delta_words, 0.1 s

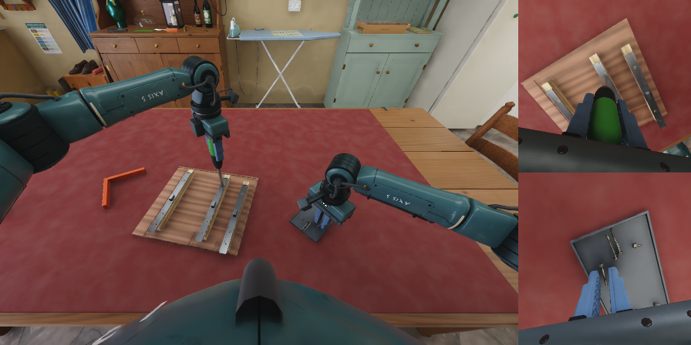R 182 512 312, 0 100 1, -59 -1 81, 13. L -121 358 439, 1 100 -1, 59 -1 -81, 31. Base. Head 0 45. Camera 532, 0 71 71, 100 0 0

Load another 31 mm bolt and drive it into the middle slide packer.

R near 1 cw 1 close 5 L down 7 close 30 B500500500 E501500
